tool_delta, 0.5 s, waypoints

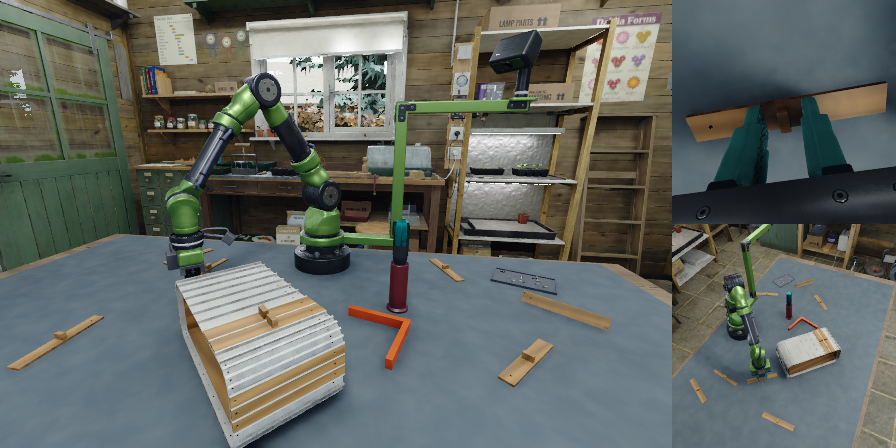R -327 348 650, 0 100 0, 50 0 -86, 30. Camera 366, 0 26 97, 100 0 0

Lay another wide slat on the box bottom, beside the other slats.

R500500500500500500470
